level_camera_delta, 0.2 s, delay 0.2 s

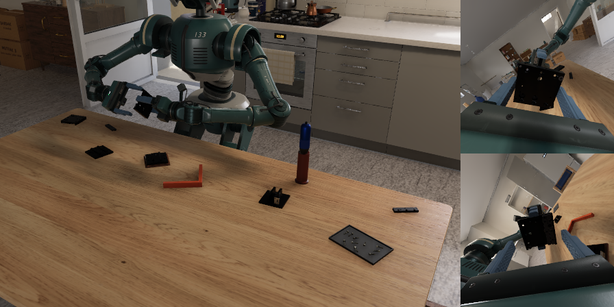R -355 567 1566, 85 0 -53, -37 71 -60, 93. L -305 569 1535, -85 2 52, 38 70 60, 80. Base. Camera 1551, 0 45 89, 100 0 0

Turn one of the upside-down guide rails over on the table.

R492499505500500500500 L556550504489495447490 B500500500
